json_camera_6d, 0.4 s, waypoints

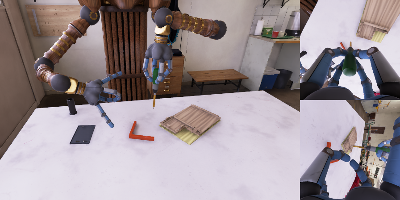R -160 -6 938, 86 25 45, 51 -28 -82, 4, tips 0 -12 162, 146 0 158, 0 12 163, -146 0 158. L 31 -108 914, -10 88 46, 97 -2 24, 29, tips 0 25 178, 24 0 178, 0 -24 178, -24 0 178. Base. Camera 629, 1 -88 -48
{"right": {"position": [-0.160, -0.006, 0.938], "rotation": [0.081, -0.926, 0.369, 0.506, -0.281, -0.816], "gripper": 0.004, "thumb": [0.000, -0.012, 0.162], "index": [0.146, 0.000, 0.158], "middle": [0.000, 0.012, 0.163], "ring": [-0.146, 0.000, 0.158]}, "left": {"position": [0.031, -0.108, 0.914], "rotation": [-0.223, -0.469, 0.855, 0.969, -0.015, 0.245], "gripper": 0.029, "thumb": [0.000, 0.025, 0.178], "index": [0.024, 0.000, 0.178], "middle": [0.000, -0.024, 0.178], "ring": [-0.024, 0.000, 0.178]}, "base": [0.000, 0.000, 0.000]}

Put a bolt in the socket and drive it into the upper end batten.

{"right": {"position": [-0.185, 0.024, 0.929], "rotation": [-0.130, -0.669, 0.732, 0.707, -0.580, -0.405], "gripper": 0.004, "thumb": [0.000, -0.011, 0.162], "index": [0.146, 0.000, 0.158], "middle": [0.000, 0.012, 0.163], "ring": [-0.146, 0.000, 0.158]}, "left": {"position": [0.062, -0.058, 0.927], "rotation": [-0.226, -0.468, 0.854, 0.973, -0.062, 0.223], "gripper": 0.014, "thumb": [0.002, -0.003, 0.160], "index": [-0.016, -0.001, 0.150], "middle": [0.000, 0.016, 0.149], "ring": [0.012, -0.001, 0.153]}, "base": [0.000, 0.000, 0.000]}
